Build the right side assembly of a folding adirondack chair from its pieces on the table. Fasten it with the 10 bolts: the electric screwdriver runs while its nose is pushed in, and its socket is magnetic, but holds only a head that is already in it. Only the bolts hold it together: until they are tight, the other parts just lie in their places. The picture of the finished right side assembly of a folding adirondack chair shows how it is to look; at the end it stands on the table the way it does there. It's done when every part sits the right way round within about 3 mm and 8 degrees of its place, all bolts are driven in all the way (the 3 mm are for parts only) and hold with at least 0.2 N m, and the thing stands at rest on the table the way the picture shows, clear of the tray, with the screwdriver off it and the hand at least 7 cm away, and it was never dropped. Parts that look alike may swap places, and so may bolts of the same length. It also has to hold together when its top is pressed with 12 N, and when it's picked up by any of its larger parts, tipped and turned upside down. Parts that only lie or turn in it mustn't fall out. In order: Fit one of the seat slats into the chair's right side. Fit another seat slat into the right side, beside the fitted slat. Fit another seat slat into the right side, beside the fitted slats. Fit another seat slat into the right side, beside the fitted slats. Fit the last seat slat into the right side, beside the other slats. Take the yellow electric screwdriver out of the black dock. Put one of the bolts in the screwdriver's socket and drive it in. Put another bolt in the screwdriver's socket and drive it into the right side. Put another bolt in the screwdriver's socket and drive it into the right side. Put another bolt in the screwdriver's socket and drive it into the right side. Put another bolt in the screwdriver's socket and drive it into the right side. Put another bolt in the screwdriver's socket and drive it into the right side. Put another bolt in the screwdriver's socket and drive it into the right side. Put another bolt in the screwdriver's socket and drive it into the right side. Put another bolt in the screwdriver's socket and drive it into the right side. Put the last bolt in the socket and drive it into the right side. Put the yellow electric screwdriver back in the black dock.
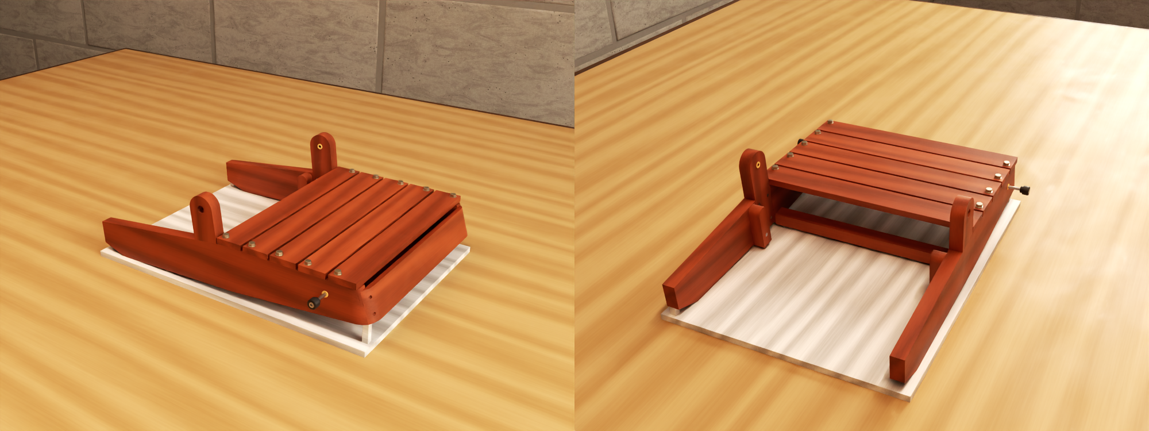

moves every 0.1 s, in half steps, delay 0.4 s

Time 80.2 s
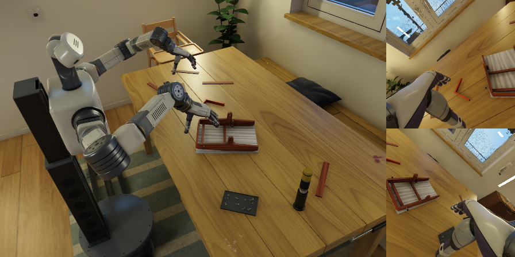C539 R494680473500600500592500540096t515488623i521606624m504606625r487607622l472604602e432636390 L475679591500600500409500459096t515512623i521394624m504394625r487393622l472396602e394663632

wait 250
R500498500 L500498500
R500488500 L500488500
R500472500e500472500 L500472500e500472500
R500456500e500452500 L500456500e498452500
R500444500e502438498 L500442500e498440502
R498442500e504438497 L498442500e500440500
R500444500e504440497 L500444500e500444500
R500456500e505452495 L500456500e500454502
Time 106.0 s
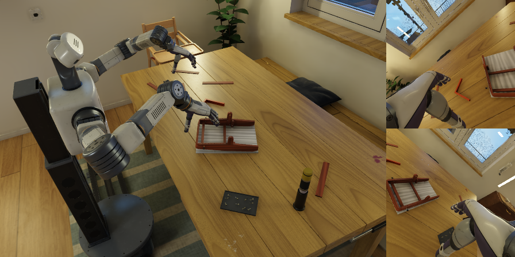C539 R494678473500600500592500540096t515488623i521606624m504606625r487607622l472604602e431634390 L475677591500600500409500459096t515512623i521394624m504394625r487393622l472396602e394662631

R500472500e505468495 L500470500
hold
hold
hold
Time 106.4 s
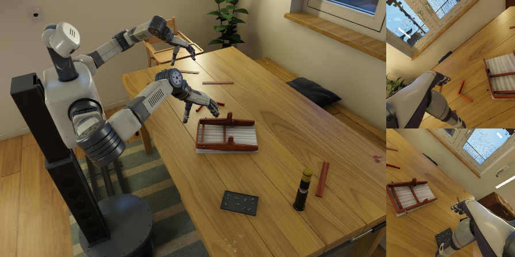C539 R494667473500600500592500540096t515488623i521606624m504606625r487607622l472604602e431622390 L475665591500600500409500459096t515512623i521394624m504394625r487393622l472396602e394650631

hold
hold
R500498500
hold
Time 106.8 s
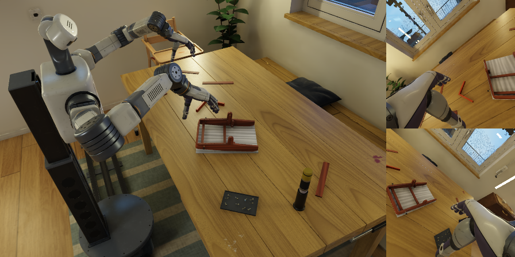C539 R493663473500600500591500540096t515488623i521606624m504606625r487607622l472604602e432618390 L475662591500600500409500460096t515512623i521394624m504394625r487393622l472396602e394645632

hold
hold
hold
hold
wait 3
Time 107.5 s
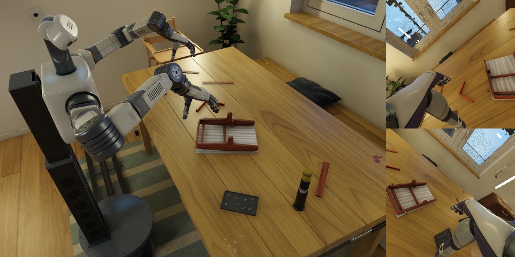C539 R494663473500600500592500540096t515488623i521606624m504606625r487607622l472604602e432618390 L475662591500600500409500459096t515512623i521394624m504394625r487393622l472396602e394645632

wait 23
Li498500500m500512501r500507501l500501500
Li496500500m500543488r500533498l502518507
Li495500500m501558464r502561474l505549500
Lm502544455r502555453l507562474
Li498500500m502520465r504531452l505544455
Lm501505485r502506471l503515461
Lm500502493r500501488l501500480
Lm500500495r500500495
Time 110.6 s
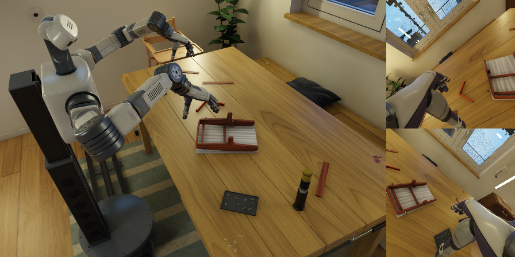C539 R494663473500600500592500540096t515488623i521606624m504606625r487607622l472604602e432618390 L475662591500600500409500459082t515512623i517394624m504437613r486430618l473417609e394645632

Lr500500497l501500496
Ll500500498
hold
L500504502t500491502i500509502
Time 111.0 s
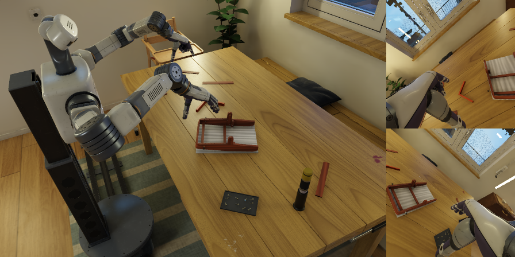C539 R494663473500600500592500540096t515488623i521606624m504606625r487607622l472604602e432618390 L475662591500600500409500459072t515512623i516395624m506456578r490460569l478461563e394645632

L500510510t500488501i500511501
L498520523500502500500t500488501i500513501
L494536537500504500500t500490498i500511493
L489552555500506500500t500490492i500513486
L485566569500506500500t500488485i500512483
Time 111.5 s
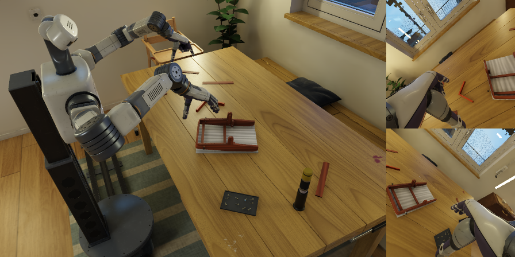C539 R494663473500600500592500540096t515488623i521606624m504606625r487607622l472604602e432618390 L475662591500600500409500459069t515511624i516397625m506456574r490460566l479461560e394645632

L483574578500506500500t501490485i501510489
L483578582500508500500t501491489i501503495
L483576582500508500500t500495495i500503499
L485574582500508500500t500497498
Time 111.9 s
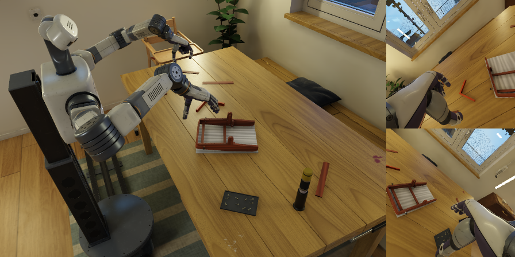C539 R494663473500600500592500540096t515488623i521606624m504606625r487607622l472604602e432618390 L474668598500600500408500462043t515494622i516416619m506456574r490460566l479461560e388650635

L485572580500508498500t500497499
L483574580500508498500t500499500
L483576580500508500500
L483576580500506500500
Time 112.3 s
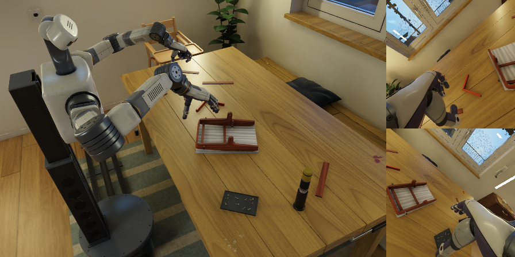C539 R494663473500600500591500540096t515488623i521606624m504606625r487607622l472604602e432618390 L471683614500600500406500466027t516482607i516424608m506456574r490460566l479461560e375658641

L485576580500506500500
L485576580500508500500e468512503
L485574580500508500500
L483572580500508498500
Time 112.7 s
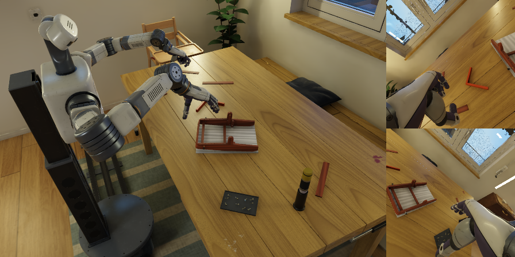C539 R494663473500600500591500540096t515488623i521606624m504606625r487607622l472604602e432618390 L468698630500600500404500472025t516480606i516426608m506456574r490460566l479461560e365663643

L485574578500508498500
L487578579502508500500
L489576577502506500500
L489564567500506500500
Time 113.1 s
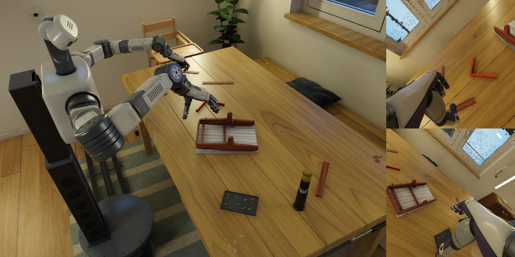C539 R494663473500600500592500540096t515488623i521606624m504606625r487607622l472604602e432619390 L465713646499600500403499477025t516481607i516426608m506456574r490460566l479461560e358666644

L489550553
L492532536
L494520523502502500500
hold
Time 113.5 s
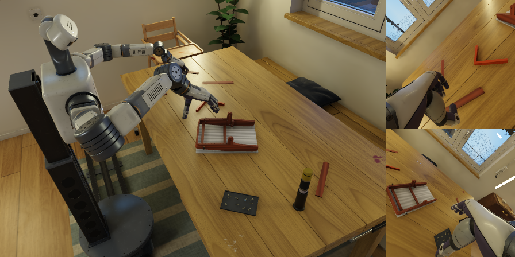C539 R494663473500600500592500540096t515488623i521606624m504606625r487607622l472604602e432619390 L462728662500600500402500482025t516481607i516426608m506456574r490460566l479461560e358671643

hold
hold
hold
hold
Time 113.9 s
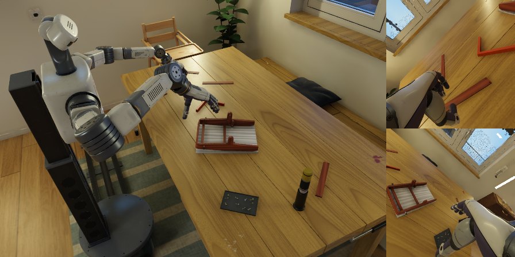C539 R494663473500600500592500540096t515488623i521606624m504606625r487607622l472604602e432618390 L460736670500600500401500484025t516481607i516426608m506456574r490460566l479461560e360674642

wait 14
L502508502
L507520503
L512542502
L517562503500498500500
L519574503e539528479
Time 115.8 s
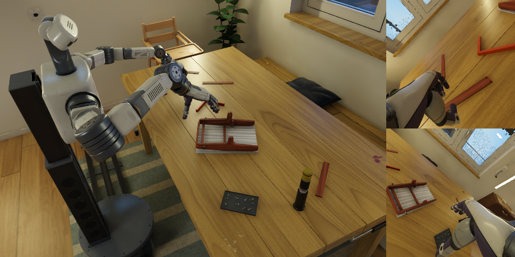C539 R494663473500600500592500540096t515488623i521606624m504606625r487607622l472604602e432618390 L460736670500600500401500485025t516481607i516426608m506456574r490460566l479461560e360674642

L519574503
L514564502
L510550500
L504534501
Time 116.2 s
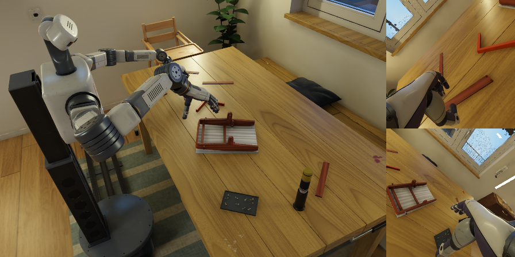C539 R494663473500600500592500540096t515488623i521606624m504606625r487607622l472604602e432618390 L462744671500600500401500484025t516481607i516426608m506456574r490460566l479461560e364678640

L502526500
L500518500
L502514498
L500512498500498500500
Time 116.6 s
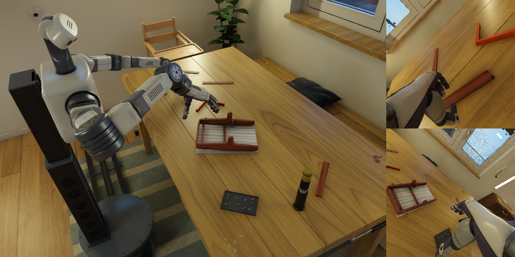C539 R494663473500600500591500540096t515488623i521606624m504606625r487607622l472604602e432618390 L465756671500600500401500484025t516481607i516426608m506456574r490460566l479461560e371683635

L500510500
L498506500
L500504500
Li500499500
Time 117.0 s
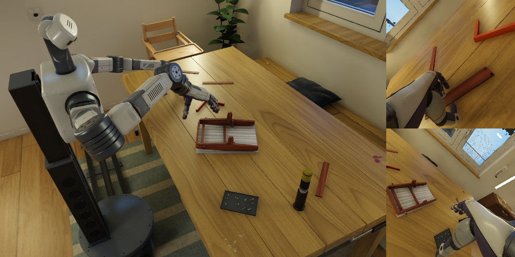C539 R494663473500600500592500540096t515488623i521606624m504606625r487607622l472604602e432618390 L465761671500600500401500484025t516481607i516426608m506456574r490460566l479461560e373686634

L500504500
hold
hold
Li500499501
hold
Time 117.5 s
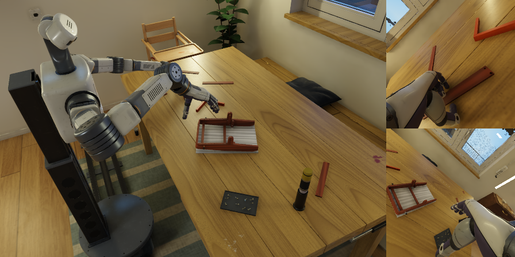C539 R494663473500600500592500540096t515488623i521606624m504606625r487607622l472604602e432618390 L465762671500600500401500483025t517481606i517426607m506456574r490460566l479461560e373686633

hold
hold
Lt501500500
hold
hold
Li499499502
Lt499500500
hold
hold
hold
Li499498501
hold
hold
hold
hold
Li499497501
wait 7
Lt501499500i500501501
L500506500t500499500i500501500
L500510500t501496499i501505499m500501498r500500498l500500498
Lt500494499i501507498m500500497r500500497l501500497
Lt500492498i501508498m500500497r500500497
Lt501492499i501507499m500500497r500500497l501499497
Lt501492499i501505499m500500497r500500497
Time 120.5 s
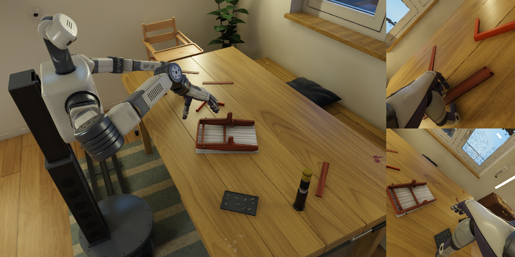C539 R494663473500600500592500540096t515488623i521606624m504606625r487607622l472604602e432618390 L465762671500600500401500483023t516480606i516426607m506456574r490460566l479461560e373686633

Li500504499m500500497r500500497l500500498
Lt501494499i501505499m500500497r500500497l500500498
Lt501493499i501506499m500500497l500500498
L502506500t501492499i501507499m500500497r500499497l500499498
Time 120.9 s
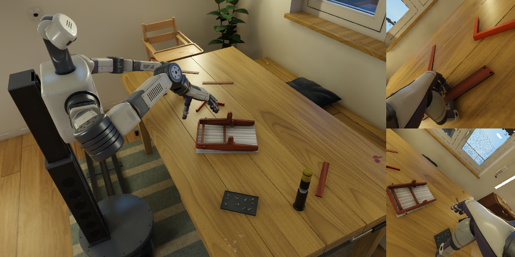C539 R493663473500600500591500540096t515488623i521606624m504606625r487607622l472604602e432618390 L465762671500600500401500483013t516474605i518434605m506456570r490460562l479460556e373687633

Lt501493498i501507498m500500497l500499498
hold
Lm500499498r499499499l500499498
R502500502
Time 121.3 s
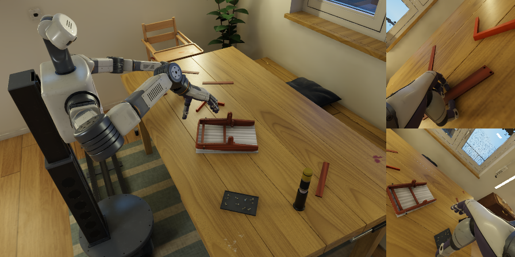C539 R493663473500600500591500540096t515488623i521606624m504606625r487607622l472604602e432618390 L465762671500600500401500483012t517472606i518434606m506456566r490460559l479460553e373686633

Lr499499499
Lr500498499
Ri499500500m500493500r500499500
Ri497500500m500467494r500480501l501492504
Ri495500500m501445473r501448487l503463506
Ri495500500m502449457r502437457l507439486
Rm502472461r502458447l506446460
